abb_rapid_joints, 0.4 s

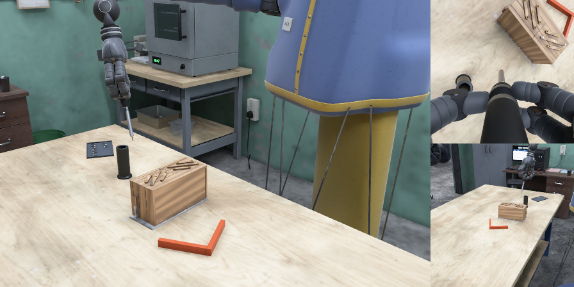R joints 97 43 -92 114 -71 14 97, 695 -84 269, -3 36 -93, 39 86 32, 16, tips 0 -24 158, 15 18 160, -15 12 159. Torso joints 701. Base. Camera 939 1100 593, -39 -85 -37, -91 41 0
MoveAbsJ [97.2,43.0,-92.0,113.7,-70.7,14.2,96.7], vmax, fine, tool0;
g_MoveTo 16.4;
Set_thumb [0.0,-23.6,158.3];
Set_index [15.2,18.5,159.7];
Set_middle [-15.2,12.0,159.5];
Set_torso [700.9];
Set_base [0.0,0.0,0.0];

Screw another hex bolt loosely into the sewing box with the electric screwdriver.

MoveAbsJ [102.7,28.7,-96.6,111.3,-72.9,13.0,106.8], vmax, fine, tool0;
g_MoveTo 1.5;
Set_thumb [0.0,-10.9,150.7];
Set_index [15.2,5.5,153.7];
Set_middle [-15.2,5.0,156.2];
Set_torso [699.9];
